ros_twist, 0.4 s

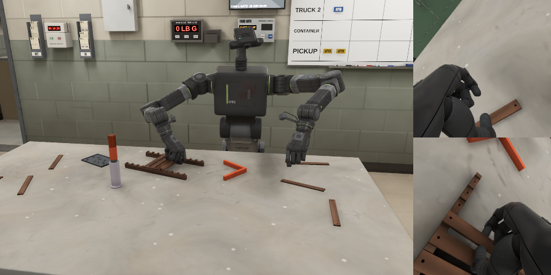R 566 -253 17, 0 -19 -98, 30 94 -18, 7, tips 18 31 106, 18 62 108, 6 45 63, -10 43 56, -22 42 51. L 659 252 75, 0 0 -100, -92 40 0, 18, tips 17 -24 106, 17 -70 107, 6 -44 74, -10 -40 66, -21 -39 60. Base. Camera 1991 135 618, -94 -16 -31, -16 99 -1

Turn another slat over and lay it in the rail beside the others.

right_twist: {linear: {x: 0.004, y: 0.007, z: -0.002}, angular: {x: 0.03, y: 0.00, z: 0.00}}
right_gripper: {position: 0.000}
right_thumb: {thumb_x: 0.000, thumb_y: 0.000, thumb_z: 0.000}
right_index: {index_x: 0.000, index_y: 0.000, index_z: 0.000}
right_middle: {middle_x: 0.000, middle_y: 0.000, middle_z: 0.000}
right_ring: {ring_x: 0.000, ring_y: 0.000, ring_z: 0.000}
right_little: {little_x: 0.000, little_y: 0.000, little_z: 0.000}
left_twist: {linear: {x: 0.001, y: 0.000, z: -0.001}, angular: {x: 0.00, y: 0.00, z: 0.00}}
left_gripper: {position: 0.018}
left_thumb: {thumb_x: 0.000, thumb_y: 0.000, thumb_z: 0.000}
left_index: {index_x: 0.000, index_y: 0.000, index_z: 0.000}
left_middle: {middle_x: 0.000, middle_y: 0.000, middle_z: 0.000}
left_ring: {ring_x: 0.000, ring_y: 0.000, ring_z: 0.000}
left_little: {little_x: 0.000, little_y: 0.000, little_z: 0.000}
cmd_vel: {linear: {x: 0.000, y: 0.000}, angular: {z: 0.000}}
